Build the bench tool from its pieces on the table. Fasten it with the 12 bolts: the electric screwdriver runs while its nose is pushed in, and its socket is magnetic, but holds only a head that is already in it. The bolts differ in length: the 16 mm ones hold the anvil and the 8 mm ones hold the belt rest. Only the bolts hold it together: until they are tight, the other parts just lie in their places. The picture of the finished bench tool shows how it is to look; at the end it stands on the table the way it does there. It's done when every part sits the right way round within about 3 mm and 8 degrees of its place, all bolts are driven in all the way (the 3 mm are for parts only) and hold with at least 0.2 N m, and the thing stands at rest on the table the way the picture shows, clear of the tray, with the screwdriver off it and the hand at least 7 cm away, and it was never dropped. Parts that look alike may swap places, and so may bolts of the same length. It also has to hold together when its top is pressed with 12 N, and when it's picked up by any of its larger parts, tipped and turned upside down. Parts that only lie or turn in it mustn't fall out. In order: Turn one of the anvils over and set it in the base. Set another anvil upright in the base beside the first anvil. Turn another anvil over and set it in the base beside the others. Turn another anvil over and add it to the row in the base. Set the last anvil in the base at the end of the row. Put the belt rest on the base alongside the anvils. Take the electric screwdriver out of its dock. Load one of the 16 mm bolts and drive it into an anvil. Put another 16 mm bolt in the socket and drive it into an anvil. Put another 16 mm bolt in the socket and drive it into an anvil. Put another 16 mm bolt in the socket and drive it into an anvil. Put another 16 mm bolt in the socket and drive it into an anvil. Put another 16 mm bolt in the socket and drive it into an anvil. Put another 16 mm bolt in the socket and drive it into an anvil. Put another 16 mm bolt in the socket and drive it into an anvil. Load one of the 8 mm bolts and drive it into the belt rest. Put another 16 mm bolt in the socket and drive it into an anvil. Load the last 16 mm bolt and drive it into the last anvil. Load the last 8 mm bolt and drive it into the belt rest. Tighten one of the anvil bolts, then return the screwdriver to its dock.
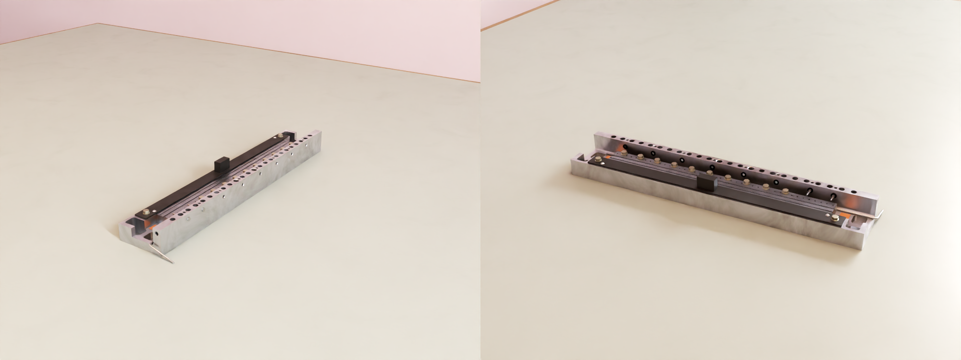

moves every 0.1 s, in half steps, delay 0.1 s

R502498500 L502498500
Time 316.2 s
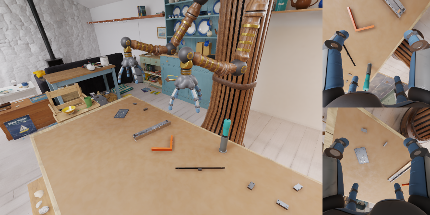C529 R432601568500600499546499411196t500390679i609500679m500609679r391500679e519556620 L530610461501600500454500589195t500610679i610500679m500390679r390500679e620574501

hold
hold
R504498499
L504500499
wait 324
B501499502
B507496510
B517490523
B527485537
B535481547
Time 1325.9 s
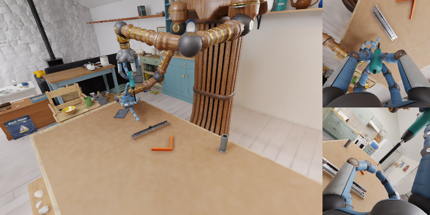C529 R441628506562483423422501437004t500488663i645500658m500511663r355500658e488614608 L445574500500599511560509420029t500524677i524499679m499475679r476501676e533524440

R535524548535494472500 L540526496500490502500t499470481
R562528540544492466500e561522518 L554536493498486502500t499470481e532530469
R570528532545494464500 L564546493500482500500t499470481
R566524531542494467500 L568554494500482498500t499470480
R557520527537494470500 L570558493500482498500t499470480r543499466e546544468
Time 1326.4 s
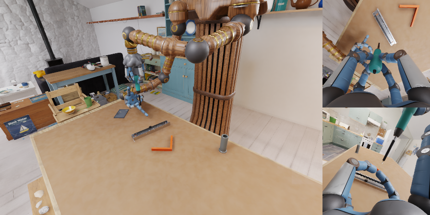C529 R451635518561492421430542442004t500488663i646500657m500511663r354500658e503619611 L455583499498599510568509427029t500524677i524499679m499475679r476501676e541531433

R547518521530496475500 L572560491500480500500t499470480
R538516514523496481500 L570558491500480500500t499470481
R529510510517496486500 L568558492500482498500t499470481
R518504506511496494500 L562556493500488498500t499470481e547540480
L552552495500494500500t499470481
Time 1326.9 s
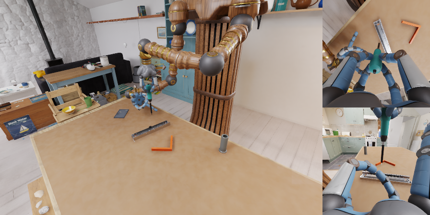C529 R461640523562499422444569455004t500488663i646500658m500511663r354500658e518623604 L474600497496600509580508441029t500524677i524499679m499475679r476501676e556545425

R504500501 L542546497t499470481
L534540497t499470481
L526534497t499470481
R504498501500500500500 L518528496t499470481e511512496
L510526498
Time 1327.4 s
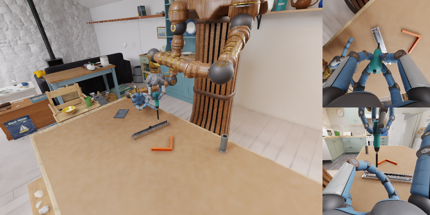C529 R462641523563500422445570455004t500488663i646500658m500511663r354500658e518623604 L484613496496599509582509443029t500524677i524498679m499475679r476501676e565553422

L506526499
L504522499
L502516500
L502508500
hold
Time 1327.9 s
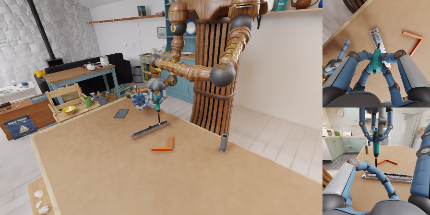C529 R462641523563500422445571455004t500488663i646500658m500511663r354500658e518624604 L485621496496600509582508443029t500524677i524498679m499475679r476501676e567557422

hold
hold
hold
hold
hold
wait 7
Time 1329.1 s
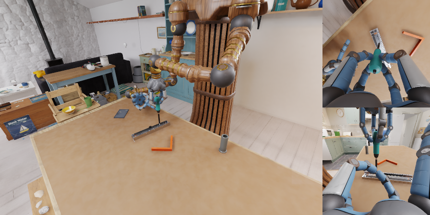C529 R462641523563500422445571455004t500488663i646500658m500511663r354500658e518624604 L485621496496600509582508443029t500524677i524498679m499475679r476501676e567557422

hold
hold
hold
hold
hold
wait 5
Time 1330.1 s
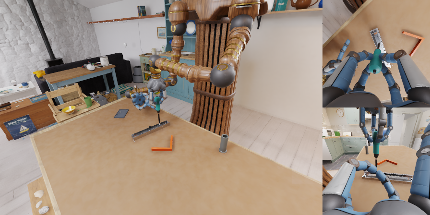C529 R462641523563500422445571455004t500488663i646500658m500511663r354500658e518624604 L485621496496600509582508443029t500524677i524498679m499475679r476501676e567557422

hold
hold
hold
hold
hold
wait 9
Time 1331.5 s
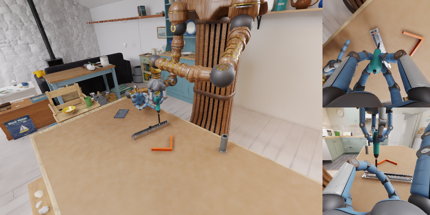C529 R462641523563500422445571455004t500488663i646500658m500511663r354500658e518624604 L485621496496600509582508443029t500524677i524498679m499475679r476501676e567557422

hold
L504500499
L504504499
L504504499
L504502499
L502502500
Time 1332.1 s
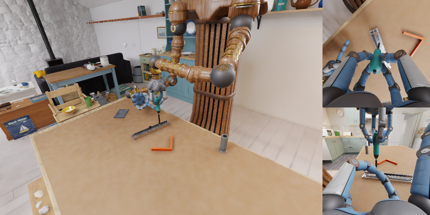C529 R462641523563500422445571455004t500488663i646500658m500511663r354500658e518624604 L485622496496600509582508443029t500524677i524498679m499475679r476501676e567558422

L502502500
L504500499
L504500499
L504502499
hold
